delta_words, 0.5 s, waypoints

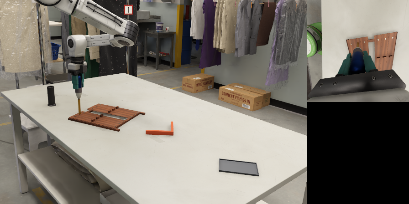R -377 471 1647, 0 100 0, 42 0 91, 34. Base. Camera 644, 1 32 95, 100 -3 0

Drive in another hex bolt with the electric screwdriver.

R down 4 tipaway 0 close 34 B500500500
